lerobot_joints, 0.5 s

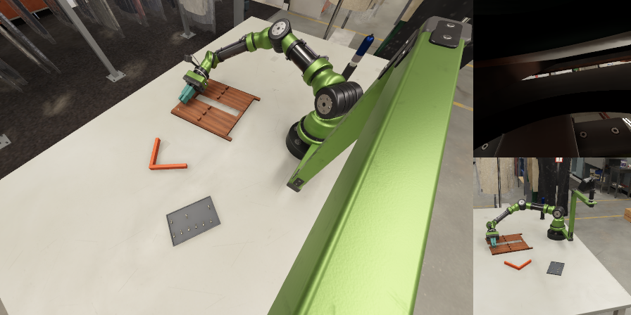R joints 34 82 56 66 -5 72 50, 537 140 42, -1 94 -34, -100 0 1, 6. Camera 19 448 528, 28 -38 -88, -80 -59 0
{"j1.pos": 33.8, "j2.pos": 81.7, "j3.pos": 55.6, "j4.pos": 65.8, "j5.pos": -5.2, "j6.pos": 71.5, "j7.pos": 50.1, "grip.pos": 6}

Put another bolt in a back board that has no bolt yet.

{"j1.pos": 33.2, "j2.pos": 82.5, "j3.pos": 55.3, "j4.pos": 64.5, "j5.pos": -5.4, "j6.pos": 72.0, "j7.pos": 49.7, "grip.pos": 0}
